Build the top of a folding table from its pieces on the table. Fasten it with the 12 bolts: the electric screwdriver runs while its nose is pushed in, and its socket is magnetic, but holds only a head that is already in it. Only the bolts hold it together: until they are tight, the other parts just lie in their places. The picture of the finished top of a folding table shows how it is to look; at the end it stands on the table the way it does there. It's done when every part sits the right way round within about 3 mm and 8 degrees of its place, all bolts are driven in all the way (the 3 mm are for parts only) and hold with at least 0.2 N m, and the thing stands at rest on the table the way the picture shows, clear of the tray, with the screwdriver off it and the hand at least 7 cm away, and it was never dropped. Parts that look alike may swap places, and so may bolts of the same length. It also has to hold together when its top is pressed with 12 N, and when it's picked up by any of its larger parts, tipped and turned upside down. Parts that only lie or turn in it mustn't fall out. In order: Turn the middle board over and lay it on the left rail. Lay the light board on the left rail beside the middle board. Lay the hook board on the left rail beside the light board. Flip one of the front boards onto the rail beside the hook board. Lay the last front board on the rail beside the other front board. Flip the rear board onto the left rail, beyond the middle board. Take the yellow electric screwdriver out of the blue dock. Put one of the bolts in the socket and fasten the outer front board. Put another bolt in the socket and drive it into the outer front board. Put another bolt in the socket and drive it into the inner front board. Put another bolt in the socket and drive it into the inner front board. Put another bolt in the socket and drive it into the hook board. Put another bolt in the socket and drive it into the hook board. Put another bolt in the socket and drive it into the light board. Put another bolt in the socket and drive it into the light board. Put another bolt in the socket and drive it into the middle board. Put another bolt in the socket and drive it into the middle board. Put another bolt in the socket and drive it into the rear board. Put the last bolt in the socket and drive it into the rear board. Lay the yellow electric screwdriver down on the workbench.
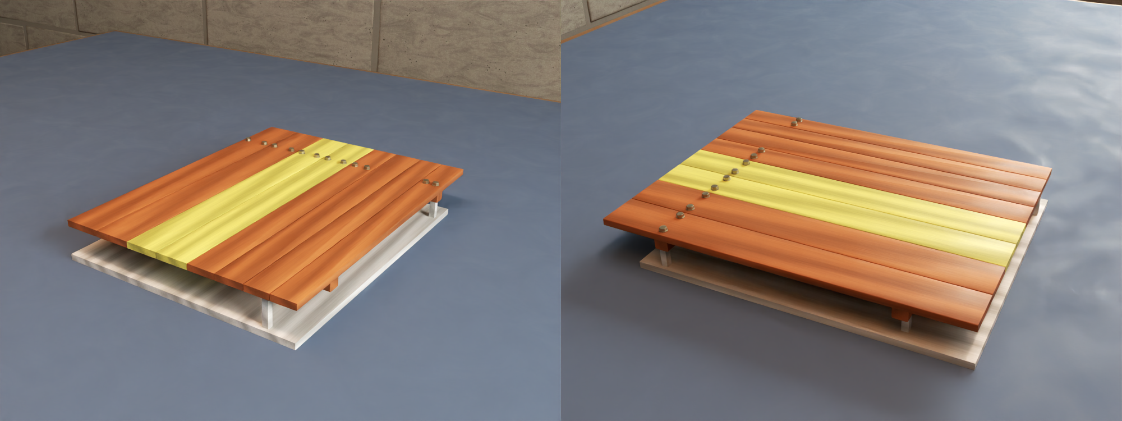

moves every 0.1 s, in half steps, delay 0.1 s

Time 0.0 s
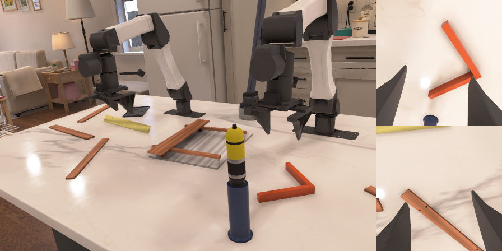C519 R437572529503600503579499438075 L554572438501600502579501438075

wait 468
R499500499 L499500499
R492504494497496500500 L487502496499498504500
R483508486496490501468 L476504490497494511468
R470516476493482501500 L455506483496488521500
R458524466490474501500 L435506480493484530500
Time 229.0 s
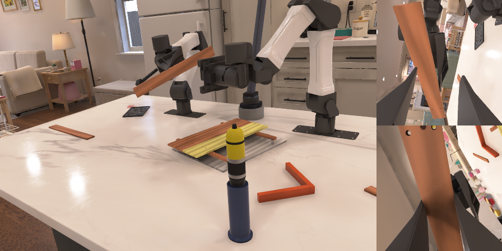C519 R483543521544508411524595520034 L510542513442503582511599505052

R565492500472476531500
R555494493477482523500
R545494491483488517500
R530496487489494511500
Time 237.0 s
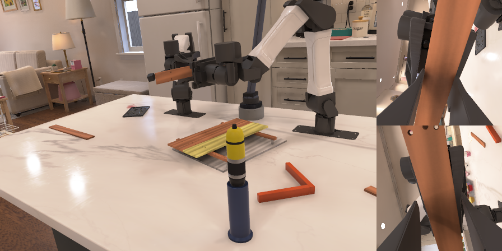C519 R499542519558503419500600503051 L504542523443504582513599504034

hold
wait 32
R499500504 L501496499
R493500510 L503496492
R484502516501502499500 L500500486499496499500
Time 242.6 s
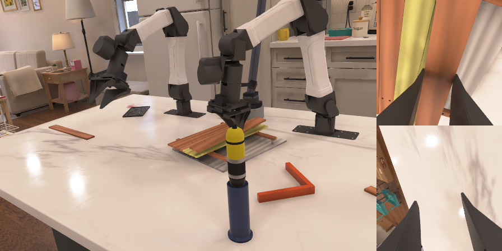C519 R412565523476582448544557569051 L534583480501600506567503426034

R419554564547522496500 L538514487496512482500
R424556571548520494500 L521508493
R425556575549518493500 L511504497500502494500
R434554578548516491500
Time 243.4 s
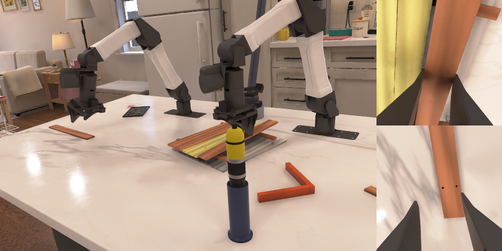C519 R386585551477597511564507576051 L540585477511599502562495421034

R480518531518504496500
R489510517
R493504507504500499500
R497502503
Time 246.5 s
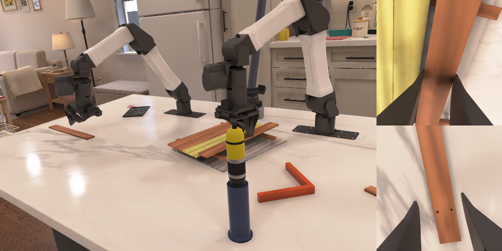C519 R383587556480596521566498575051 L540585477506600499561495421034

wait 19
L499500499
L497506500
L496512504499500499500
L496514501
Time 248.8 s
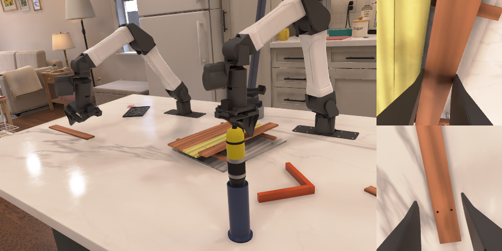C519 R383587556480596521566498575051 L540586478506600498561495421034

L496514501
L497510500
hold
hold
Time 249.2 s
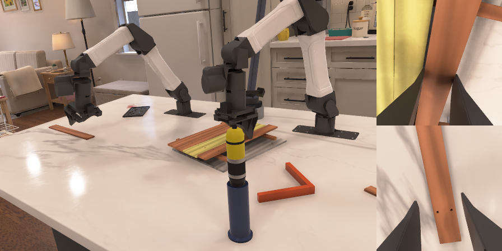C519 R383587556480596521566498575051 L539588478507600498561495421034

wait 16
L499502501499500501500
hold
L499504501
hold
L499502501
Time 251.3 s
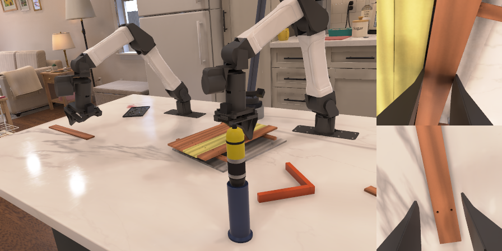C519 R383587556480596521566498575051 L539588478506600498561495421034

L499502501
hold
L499502501500500500514
L499502501500500500510
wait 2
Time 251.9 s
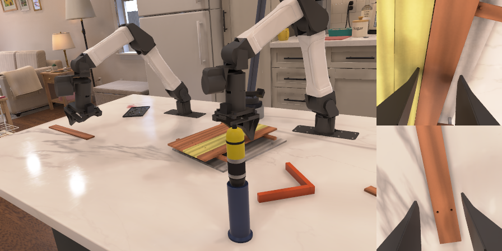C519 R383587556480596521566498575051 L539588478506600498561495421048

hold
hold
L499504501499498501506
hold
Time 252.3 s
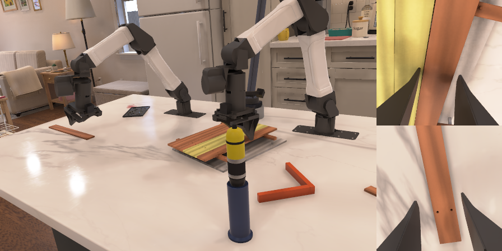C519 R383587556480596521566498575051 L539588478506600498561495421044

L499502501500500500500
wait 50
R499506504
R496512504499500496500
R492520506494500492500
R489532508490500487500
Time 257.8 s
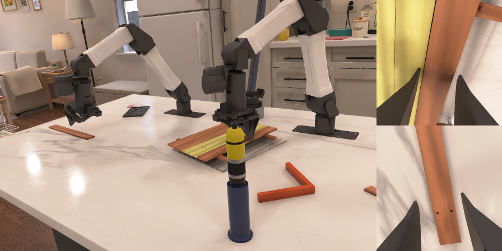C519 R382588556481596520567497575051 L539588478506600498562495421044

R487536510487500487500
R486538508487500487500
R486536506489500489500
R487532504492500492500
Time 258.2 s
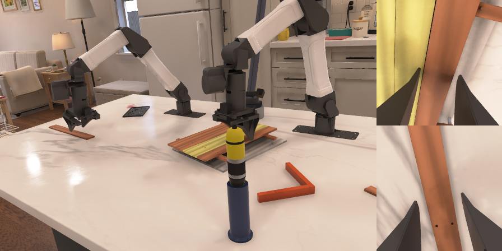C519 R380595558490599512567497575051 L539588478506600498562495421044

R492526503
R494520500
R497514500497500500494
hold
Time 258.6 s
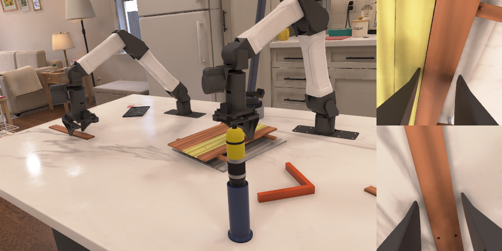C519 R379599558492599510567498575051 L539588478506600498562495421044

R503508500500500497494
hold
R499508501499500499494
hold
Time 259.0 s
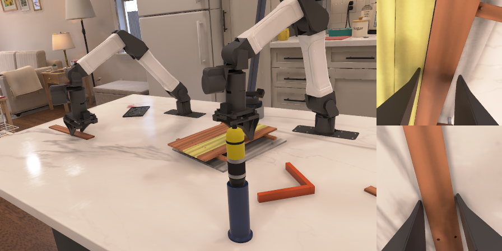C519 R379599559493599509567498575035 L539588478506600498562495421044

R501508499500500497494
hold
R501508501499500499494
hold
R501508499
hold
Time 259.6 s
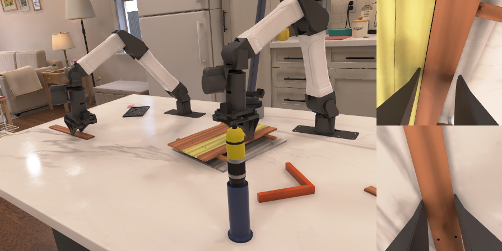C519 R379599559493599509567498575034 L539588478506600498562495421044

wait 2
R501498499
R501488499
R500470500500500500500
R497454497
R496448499
R494454497
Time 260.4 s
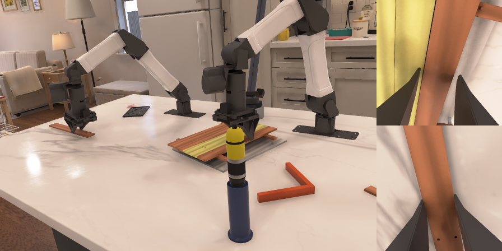C519 R379596559494599510566496575034 L539588478506600498562495421044

R496468499
R496478499
R497484497499500504500
hold
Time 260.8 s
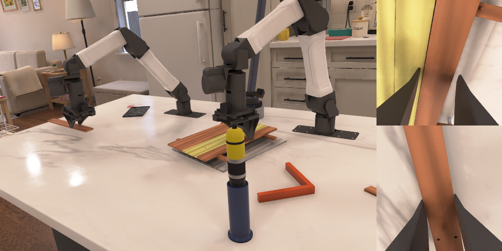C519 R379591559494599510566496575034 L539588478506600498562495421044

hold
hold
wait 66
R503488494497502503500 L499498501
R510486490497506503500 L499492501
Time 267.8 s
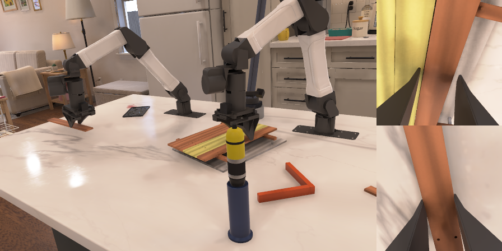C519 R379591558493599510566497575034 L539588478506600498561495421044

R524480482499512501500 L499486499
R540476472497520500500 L499482499
R558468462496528499500 L496478501
R572460456496534499500 L496474501
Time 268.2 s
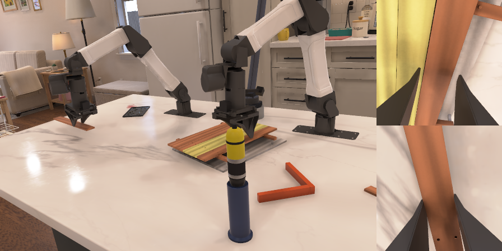C519 R385588554495599509574498568034 L539586478507600498562495421044

R585458452496540499500 L499472499500500503500
R593458452496544499500 L499476499
R598462453496546499500 L499484501
R602468457497546497500
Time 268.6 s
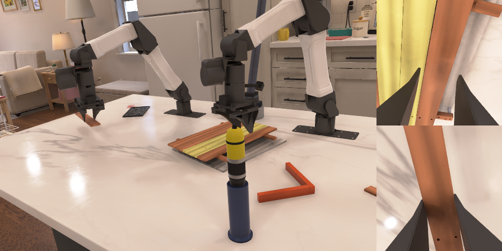C519 R402581544499600507589498545034 L539582478506600498562495421044

R607474460499546496500 L500494500
R613478466500546494500
R616482469503546494500
R617486470504548493500
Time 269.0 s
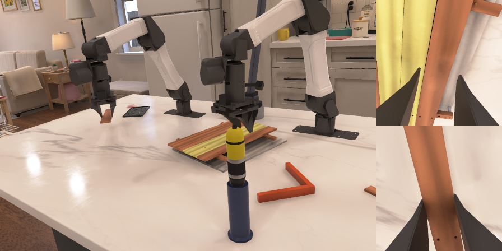C519 R423578536504600505599496514034 L539582478506600498562495421044

R616492472506548494500
R616496474506548494500
R615500479508548494500
R616504483510550496500
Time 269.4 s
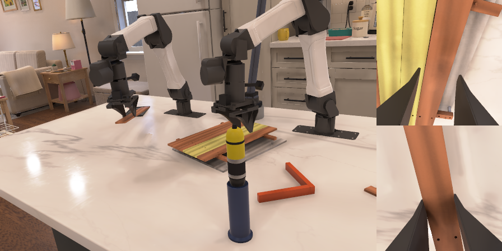C519 R445577530509599506598492481034 L539582478506600498562495421044

R616512486511550497500
R616518486511550497500
R609524490511546497500
R605530494513546499500
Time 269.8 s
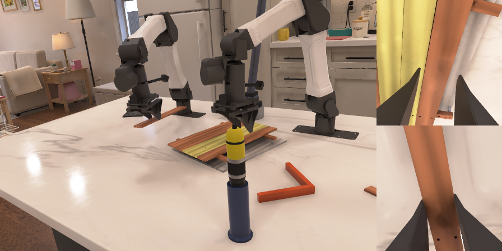C519 R467581526514598510586493449034 L539582478506600498562495421044

R592536498513540499500
R574540500510532499500
R555540501507524499500
R540538503504516499500
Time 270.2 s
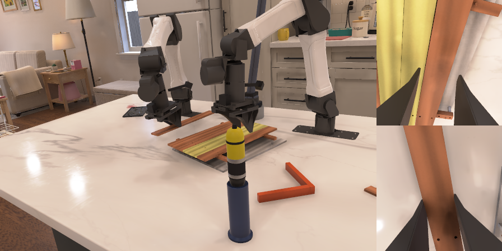C519 R484589526518597514570498429034 L539582478506600498562495421044

R525532503503510497500
R513524504
R506516503
hold
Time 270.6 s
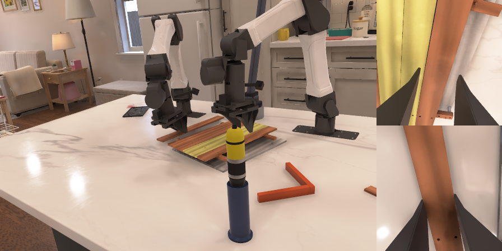C519 R487594526519597514566498425034 L539582478506600498562495421044

hold
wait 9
R504506501501500499500
R503514500503500500500
R501516501
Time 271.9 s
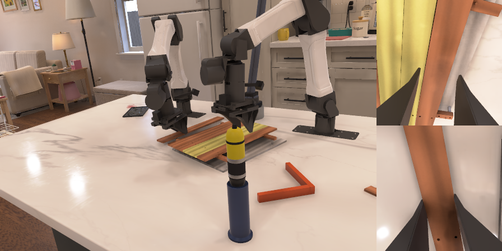C519 R488595526519597514566498425034 L539582478506600498562495421044

R501514501
R501510501503500500500
R501510501
R500508500
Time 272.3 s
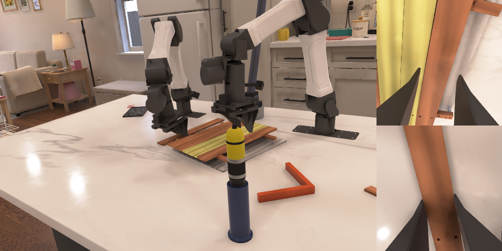C519 R487597526519597516566499425034 L539582478506600498562495421044

hold
R503506500501500499515
hold
R501508499500500500500
